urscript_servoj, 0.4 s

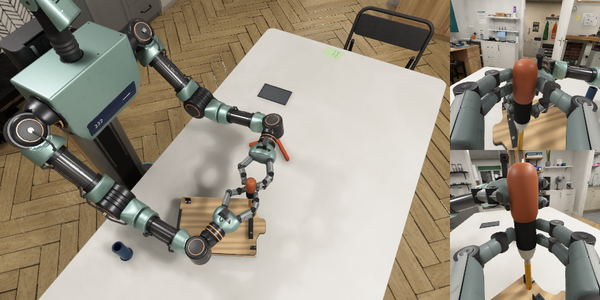R joints 37 -1 57 90 -78 4, 649 -1 216, 19 98 3, 98 -19 -1, 23, tips 0 -19 143, 12 20 145, -12 21 145. L joints 39 1 63 89 -82 13, 650 13 266, 15 -99 0, -99 -15 2, 27, tips 0 22 144, 12 -22 146, -12 -22 146. Torso joints 671. Base. Camera 831 -374 1088, -32 46 -83, 86 51 -5
servoj([0.6381, -0.0129, 1.0007, 1.5764, -1.3693, 0.0706]) # right
rq_move(209) # right
set_thumb([0.000, -0.019, 0.143]) # right
set_index([0.012, 0.020, 0.145]) # right
set_middle([-0.012, 0.021, 0.145]) # right
servoj([0.6842, 0.0142, 1.0954, 1.5590, -1.4274, 0.2220]) # left
rq_move(200) # left
set_thumb([0.000, 0.022, 0.144]) # left
set_index([0.012, -0.022, 0.146]) # left
set_middle([-0.012, -0.022, 0.146]) # left
set_torso([0.671])
set_base([0.000, 0.000, 0.0000])

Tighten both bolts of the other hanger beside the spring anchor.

rq_move(239) # right
set_thumb([0.000, 0.008, 0.130]) # right
set_index([0.012, -0.004, 0.135]) # right
set_middle([-0.012, -0.001, 0.137]) # right
servoj([0.6834, 0.0142, 1.0977, 1.5585, -1.4284, 0.2257]) # left
rq_move(230) # left
set_thumb([0.000, -0.010, 0.128]) # left
set_index([0.012, 0.002, 0.137]) # left
set_middle([-0.012, 0.004, 0.134]) # left
